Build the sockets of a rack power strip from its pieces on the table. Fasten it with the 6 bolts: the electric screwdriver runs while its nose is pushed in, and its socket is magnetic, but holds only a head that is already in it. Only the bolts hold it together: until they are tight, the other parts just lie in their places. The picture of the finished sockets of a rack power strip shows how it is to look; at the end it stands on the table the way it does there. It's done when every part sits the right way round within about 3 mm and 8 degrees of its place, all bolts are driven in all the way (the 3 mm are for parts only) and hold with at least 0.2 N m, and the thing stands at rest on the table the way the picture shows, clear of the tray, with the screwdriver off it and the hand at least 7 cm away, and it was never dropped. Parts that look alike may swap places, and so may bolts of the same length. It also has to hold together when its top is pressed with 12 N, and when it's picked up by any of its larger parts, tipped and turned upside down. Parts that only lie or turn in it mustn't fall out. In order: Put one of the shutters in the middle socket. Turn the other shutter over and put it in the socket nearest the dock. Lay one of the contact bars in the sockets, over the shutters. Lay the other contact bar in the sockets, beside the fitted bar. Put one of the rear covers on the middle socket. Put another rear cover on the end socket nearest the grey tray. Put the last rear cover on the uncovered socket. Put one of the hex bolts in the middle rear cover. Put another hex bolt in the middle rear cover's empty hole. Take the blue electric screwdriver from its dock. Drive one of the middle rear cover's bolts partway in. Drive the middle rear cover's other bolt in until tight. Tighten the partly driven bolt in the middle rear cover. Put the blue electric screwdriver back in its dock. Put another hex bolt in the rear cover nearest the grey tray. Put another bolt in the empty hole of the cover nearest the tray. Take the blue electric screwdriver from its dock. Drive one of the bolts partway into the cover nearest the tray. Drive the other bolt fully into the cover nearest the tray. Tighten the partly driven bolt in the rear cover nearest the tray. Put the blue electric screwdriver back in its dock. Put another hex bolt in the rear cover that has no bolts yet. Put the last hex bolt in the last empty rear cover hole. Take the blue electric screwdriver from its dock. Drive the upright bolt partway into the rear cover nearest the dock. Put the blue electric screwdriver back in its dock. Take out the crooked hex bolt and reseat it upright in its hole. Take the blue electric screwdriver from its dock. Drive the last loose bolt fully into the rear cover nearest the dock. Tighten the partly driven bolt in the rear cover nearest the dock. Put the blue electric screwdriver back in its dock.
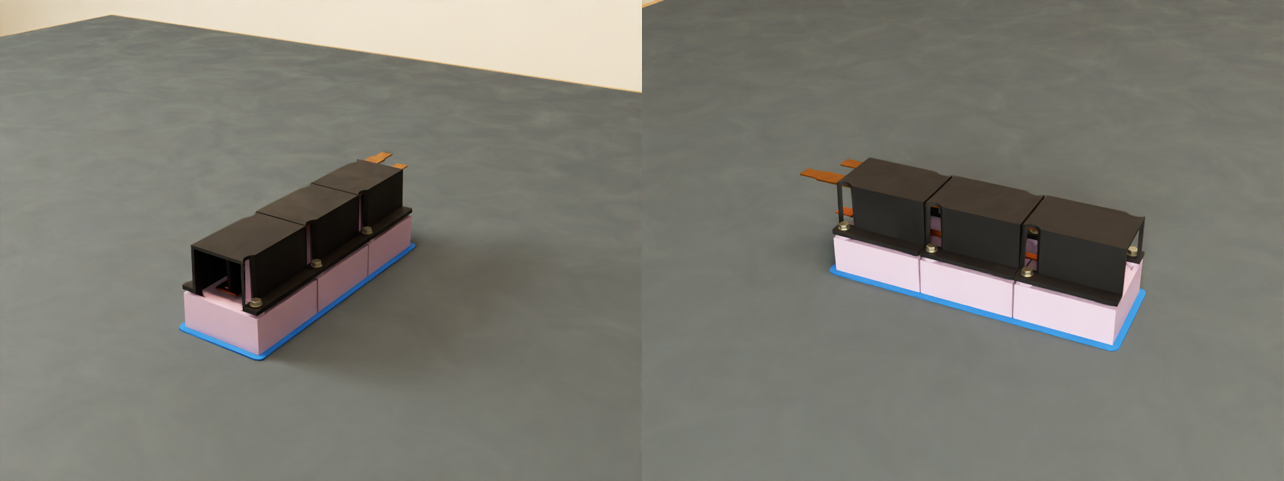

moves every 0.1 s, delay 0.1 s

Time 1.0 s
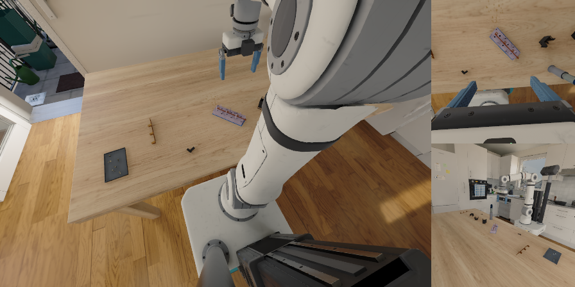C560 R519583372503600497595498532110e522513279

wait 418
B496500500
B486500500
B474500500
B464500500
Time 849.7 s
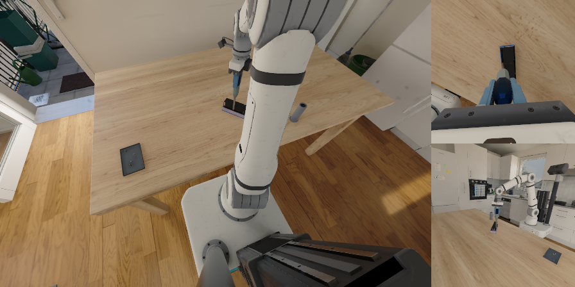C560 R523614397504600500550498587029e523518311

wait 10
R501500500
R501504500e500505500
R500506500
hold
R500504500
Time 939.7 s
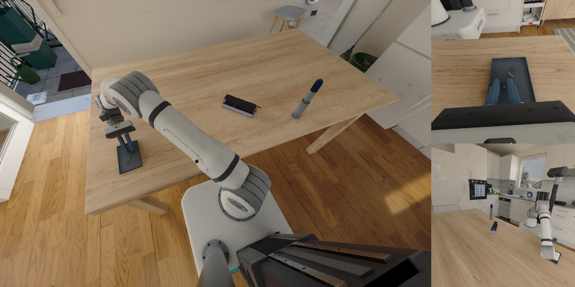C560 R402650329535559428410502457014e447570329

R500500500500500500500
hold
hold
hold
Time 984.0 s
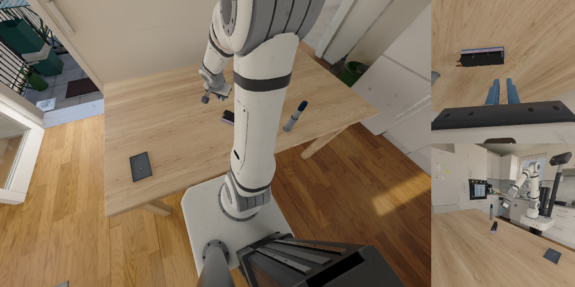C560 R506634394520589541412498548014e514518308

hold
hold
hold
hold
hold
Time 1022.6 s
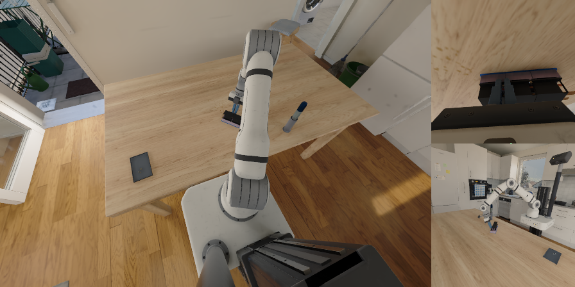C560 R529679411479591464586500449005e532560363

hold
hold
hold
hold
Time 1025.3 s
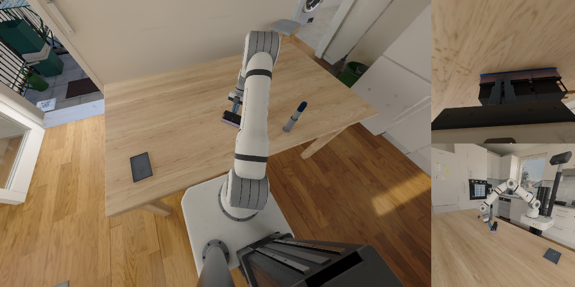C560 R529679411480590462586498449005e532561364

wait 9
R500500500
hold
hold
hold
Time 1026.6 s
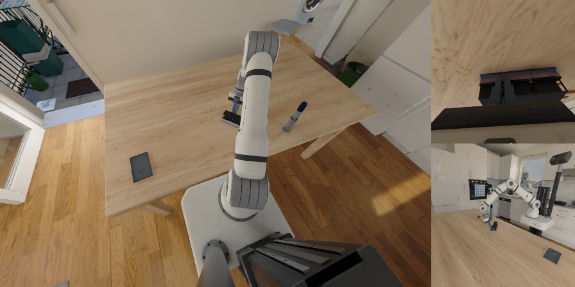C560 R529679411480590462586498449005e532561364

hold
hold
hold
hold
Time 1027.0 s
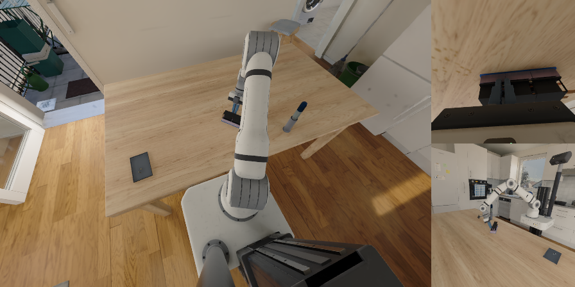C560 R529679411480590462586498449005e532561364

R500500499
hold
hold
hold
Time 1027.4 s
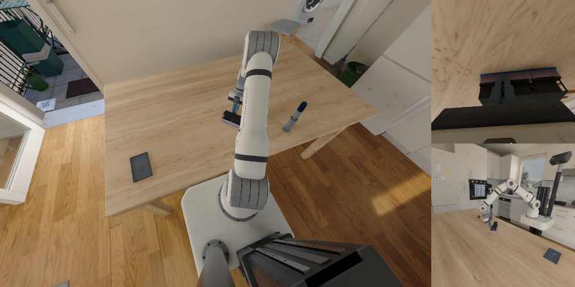C560 R529679411480590462586498449005e532561364

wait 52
R500500499500500500509
hold
hold
R500500500500500500509
R500500500500500500509
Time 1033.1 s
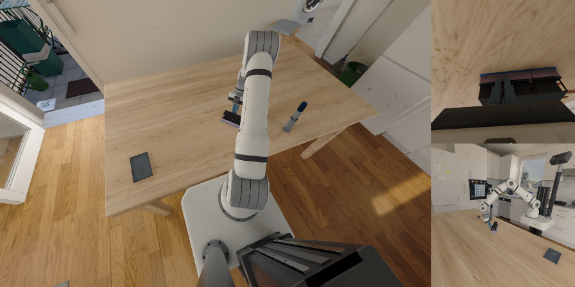C560 R529679411480591462586498449005e532561364

R500500500500500500509
R500500500500500500509
R500500500500500500509
hold
R500500500500500500509
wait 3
R500500500500500500514
R500500500500500500509
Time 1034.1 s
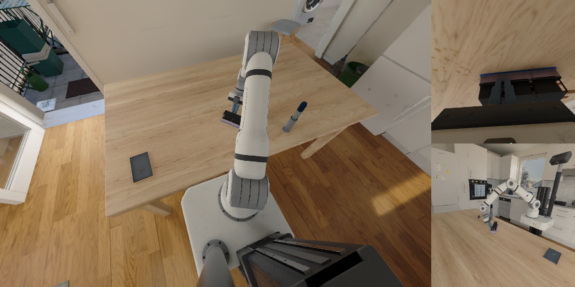C560 R529679411480590462586498449005e532561364

hold
hold
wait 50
R500498500
R501496501
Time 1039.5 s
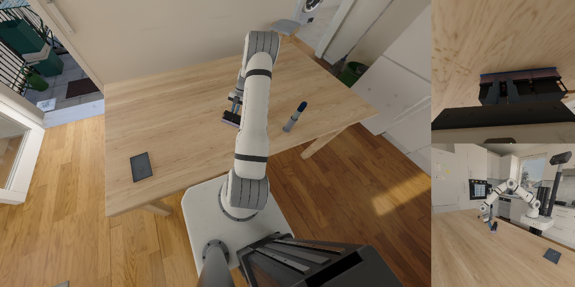C560 R529679411480590462586498449014e532561364

R502492504
R504487507
R506481509
R510477510501500500540
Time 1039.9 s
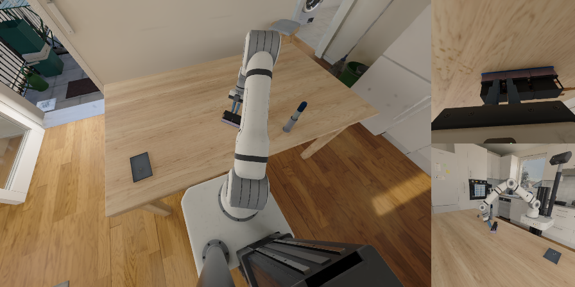C560 R529676413480590462586498449014e532560363

R516473506502501499540
R523471501502501498540
R529470493503501498534
R534469489504501497500
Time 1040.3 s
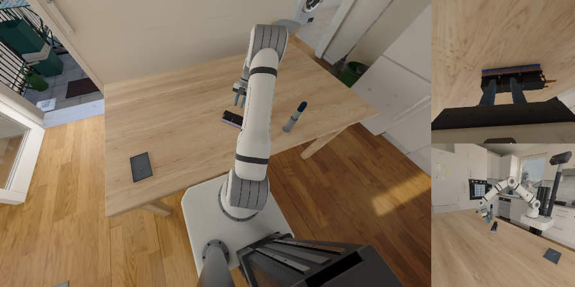C560 R536665415481592464586498448033e535555359

R537469487505501497500
R539470487505501497500
R540473486505501497500
R540474485505502496500
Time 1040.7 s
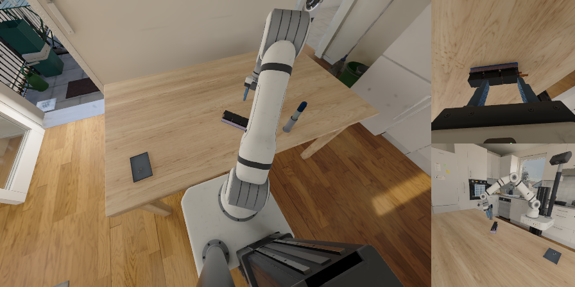C560 R551652410484594471585498447058e541544349

R540475485505502496500
R541475485504501496500
R542476484504501496500
R543477483505501496500
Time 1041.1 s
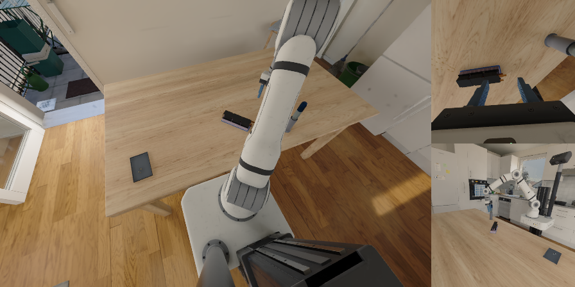C560 R568641404489597479583498445058e546536339

R544479483506501496500
R545480482505502496500
R545482482505502496500
R543483483505502496500
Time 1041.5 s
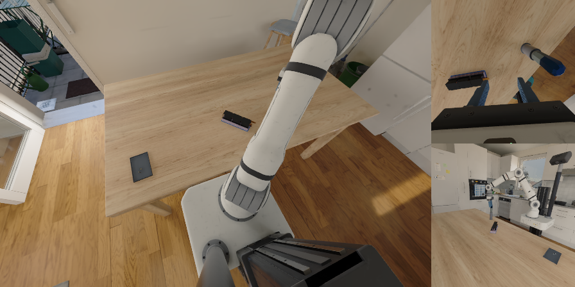C560 R587632396494599486582498443058e550531329

R541485484505501497500
R538488486505501497500
R529492489504501497500
R518495492
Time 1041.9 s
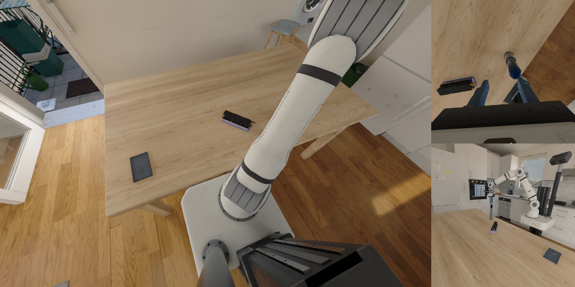C560 R605626389498600494581498441058e555528322

R509497496501500499500
hold
hold
hold
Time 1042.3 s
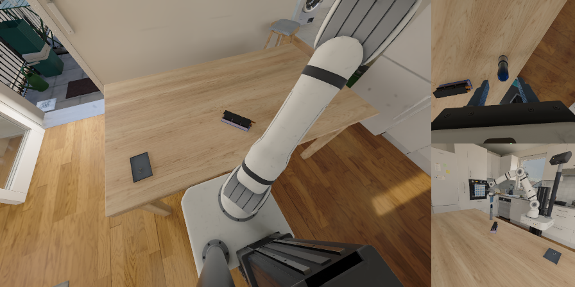C560 R610624387499600496580498440058e556528320

hold
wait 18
R500503500
R500506500
R499511499
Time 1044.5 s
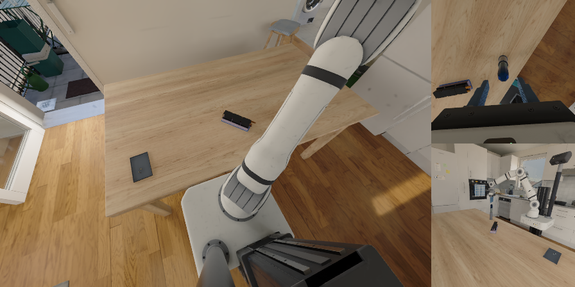C560 R610625387500600496580498440058e556528320

R499515499
R500518499
R500519499
R500518499
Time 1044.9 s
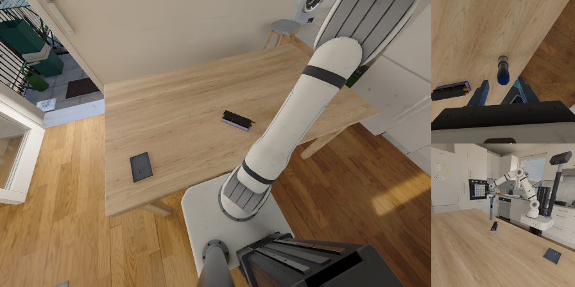C560 R609630387499600496580498441058e557529322

R499516500
R500515500
R500515500
R501513500
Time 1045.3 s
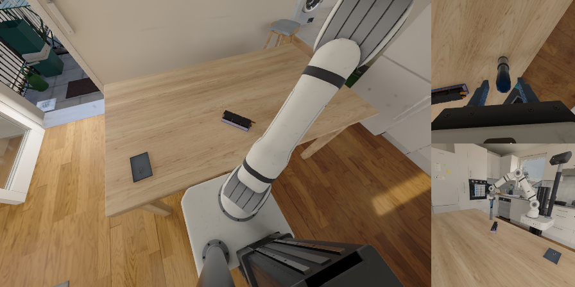C560 R609638387499600496580498441058e559531324

R500512500
R500511500
R500510500
R501507500
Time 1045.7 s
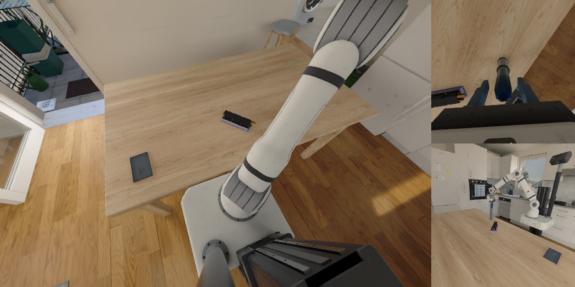C560 R609643387499600496580498441058e561533326

hold
R500501500
R500500500501500500460
R500500500501500500460
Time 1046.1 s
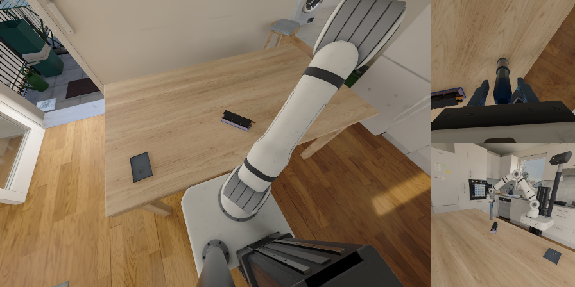C560 R610645387499600496580498441058e561534327

R500500500500500500460
hold
hold
R500499500500500500460
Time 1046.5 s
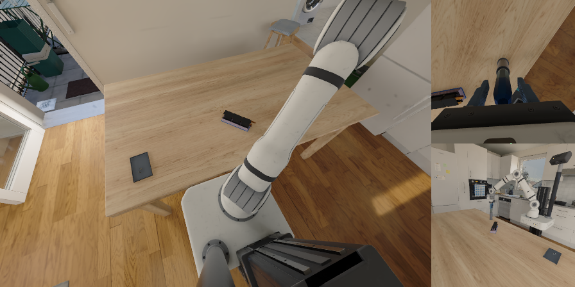C560 R610645387499600497580499441056e561534326

R500499500500500500460
R500500500500500500463
hold
hold
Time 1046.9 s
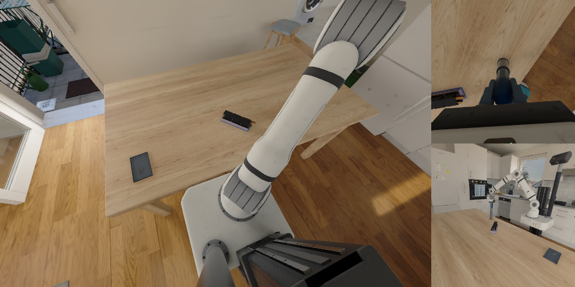C560 R610645387499600497580499441029e561534326

hold
hold
hold
R500500500
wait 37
R500498500
R500494500
R500487500
R499479499
R500472499
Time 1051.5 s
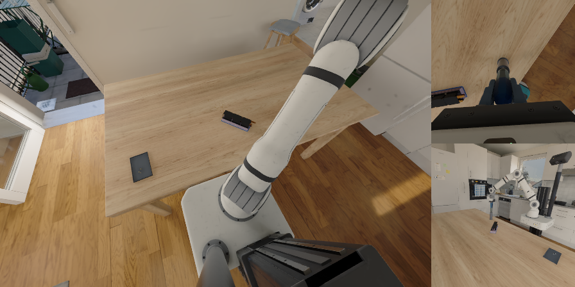C560 R610642387499600497580499441029e560533326

R501469500
R501468500
R500468500
R500468500
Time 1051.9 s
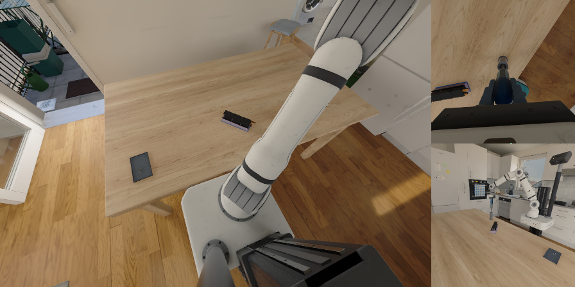C560 R610629387499600497580499441029e557529322

R500469500
R500471500
R499473500
R499478500
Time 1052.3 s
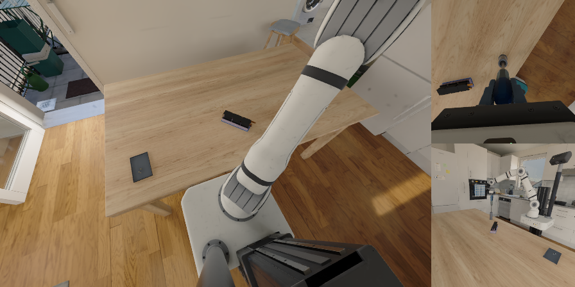C560 R610617387499600497580499441029e554527318

R500485500
R500492500
hold
hold
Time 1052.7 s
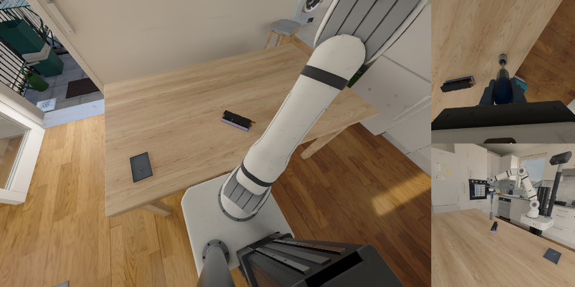C560 R610611387499600497580499440029e553525317

hold
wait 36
R498499500500499500500
R492500501500496500500
R483501502500492500500
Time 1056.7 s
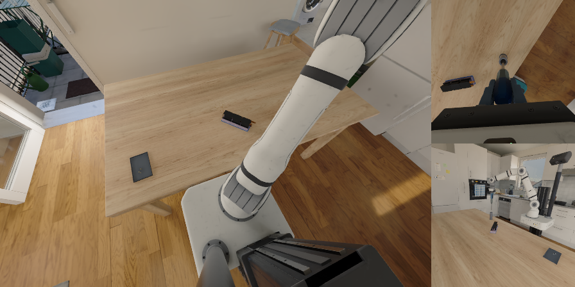C560 R609612387499600497581499441029e553525317

R472502503500487500500
R463504505500482500500
R456507505500479500500
R453508506500477500500
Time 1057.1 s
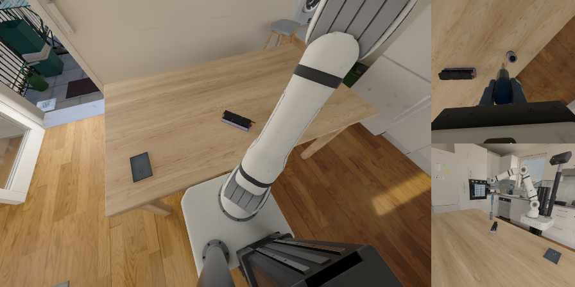C560 R596614389500600496592498460029e548523315

R451507508500477500500
R452506509500477500500
R452506508500476501500
R452506506500476501500
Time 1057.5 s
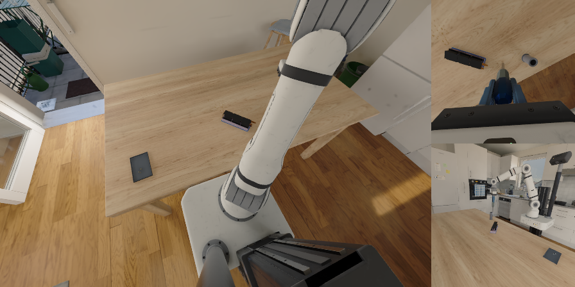C560 R575617392502600497600498493029e540521314

R451506505500477500500
R451505506500477500500
R452505506499477500500
R453505506499477501500
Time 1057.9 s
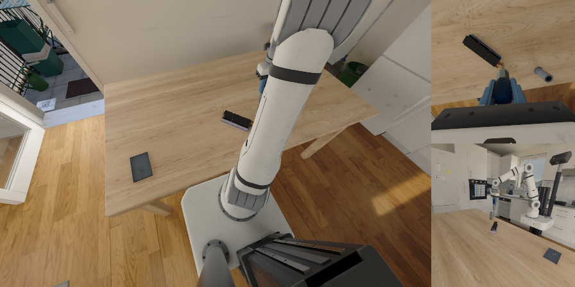C560 R554620395503600497596498528029e533520314

R453505507500476501500
R452505508500476500500
R451506507500477500500
R451506506500477501500
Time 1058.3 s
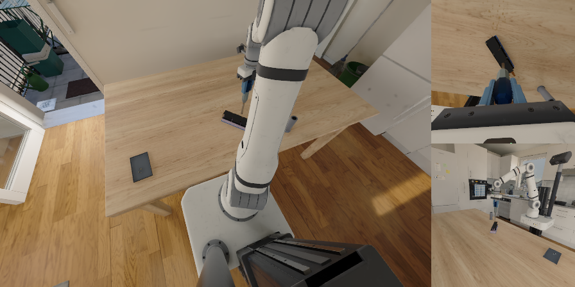C560 R533623398504600498581498559029e527520316

R454506506500477501500
R459507506500479500500
R465510505500483500500
R474513504500488501500
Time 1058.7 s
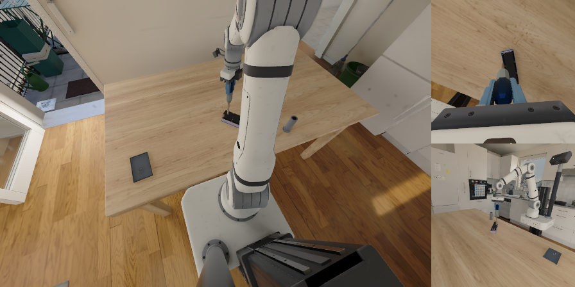C560 R514626400505600499558498582029e521521319

R486515503500493501500
R495514503500497500500
R499513501
R500510500
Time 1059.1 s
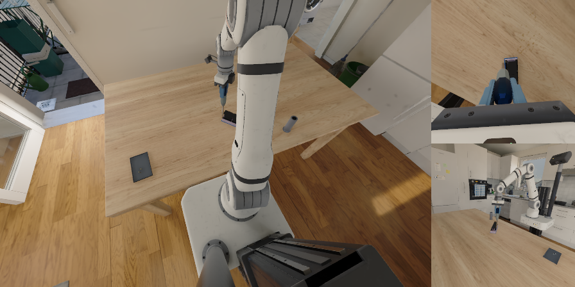C560 R509633401504600499550499587029e518523323

R501505500
R501502500
hold
hold
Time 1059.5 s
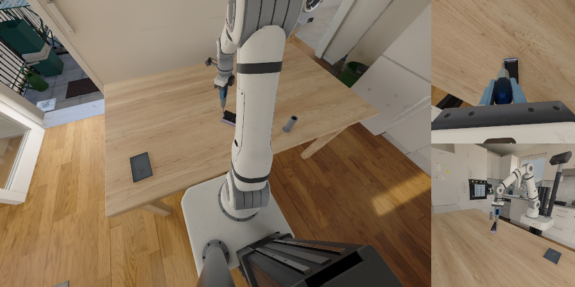C560 R509635401504600499550499587029e518524325

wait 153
R500499500
R501502503
R502504507500500499500
R502504508
hold
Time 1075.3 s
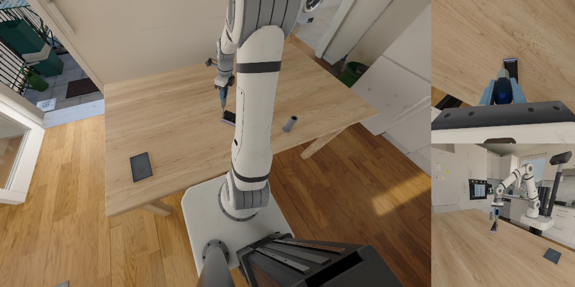C560 R509637403505600499550499587029e517525327

R500500500
hold
R500499500
hold
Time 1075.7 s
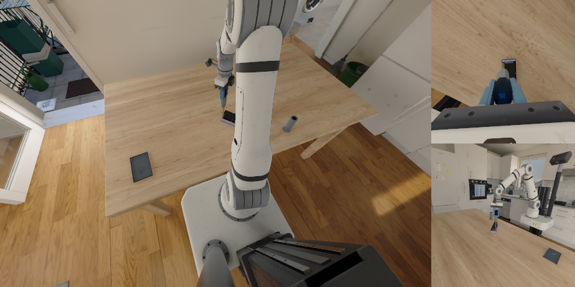C560 R509637404505600499550498587029e517526328

hold
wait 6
R500501500
R500503500
hold
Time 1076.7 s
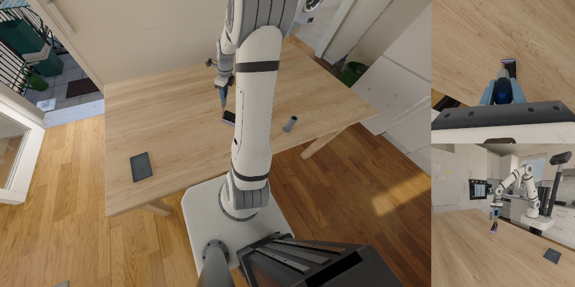C560 R509638404505600499550498587029e517526328

hold
hold
hold
hold
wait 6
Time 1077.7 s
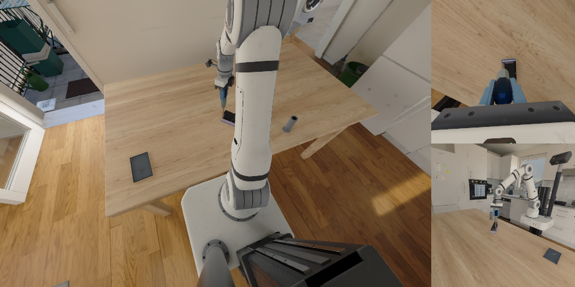C560 R509638404505600499550498587029e517526329

hold
hold
R501500501
R502499502
R503499502500500501500
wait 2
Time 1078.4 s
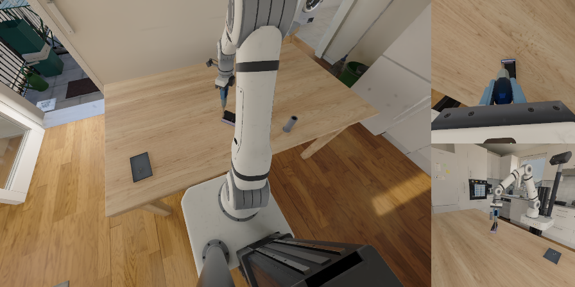C560 R510638404505600498550499587029e518526329

hold
hold
hold
hold
hold
